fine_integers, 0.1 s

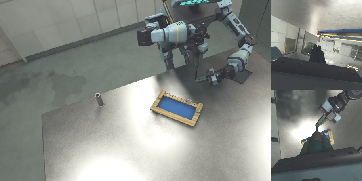R 441 -138 260, 16 -5 -99, 85 51 11, 36. L 470 -136 96, -34 -89 -31, 93 -36 0, 2. Base. Camera 1320 -745 1197, -65 14 -75, 33 93 -12
44079,-13770,25952,14746,25857,482,3606,46993,-13559,9609,17438,11992,-12665,179,0,0,0

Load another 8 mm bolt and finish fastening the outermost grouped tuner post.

44805,-14029,26160,15468,26037,416,3,46978,-13555,9660,17433,11980,-12671,0,-10,-22,0
